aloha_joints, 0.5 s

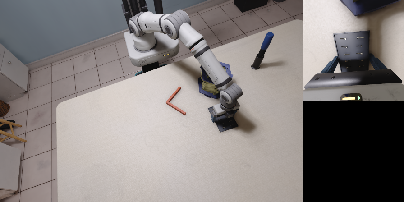R joints -23 58 64 0 57 -160, 701 268 15, 1 0 -100, -5 100 0, 96. Torso joints 419. Base. Camera 1062 -42 937, -53 -2 -85, 23 96 -17
[-0.396, 1.021, 1.119, -0.003, 0.998, -2.789, 0.87, 0.419, 0.000, 0.000, 0.000]

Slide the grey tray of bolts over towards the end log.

[-0.396, 1.024, 1.119, -0.002, 0.996, -2.789, 0.75, 0.419, 0.000, 0.000, 0.000]
